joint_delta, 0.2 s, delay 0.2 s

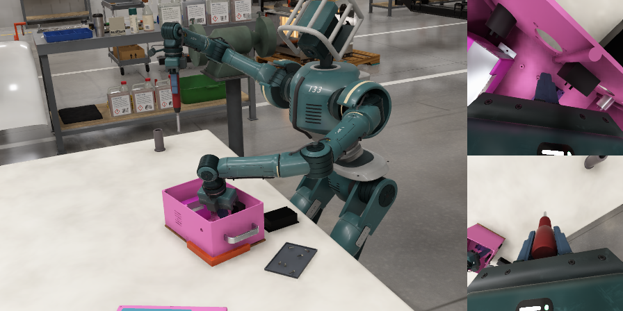R joints 132 64 -105 93 -71 112 64, 413 -380 328, 2 0 -100, -56 -83 -1, 34. L joints 78 23 -85 66 -82 91 -108, 510 112 36, -28 -16 -95, -50 87 0, 0. Torso joints 299. Base. Camera 1201 1392 833, -46 -80 -38, -86 51 -5

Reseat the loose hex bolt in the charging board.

R497491499491500499499466 L502501490477469486486501 B500500500
